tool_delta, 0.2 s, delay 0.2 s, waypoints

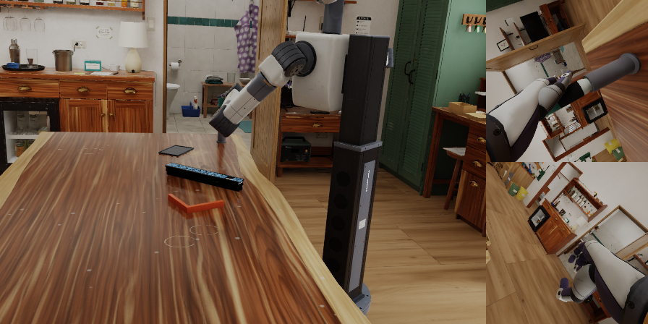R 217 307 2535, -24 88 42, -67 -46 58, 21, tips 17 22 106, 17 72 107, 6 43 74, -10 40 66, -21 39 60. L -114 414 2334, -83 39 41, -48 -10 -87, 0, tips 63 -96 80, 23 -81 105, 5 -84 111, -13 -79 105, -32 -69 91. Base. Camera 574, 1 28 96, 100 -5 0

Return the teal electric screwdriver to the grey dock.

R500501500500500500501t500501500i500500500m500500500r500500500l500500500 L500502498500501500500t501500500i500499501m500500500r500501500l500499500 B500500500
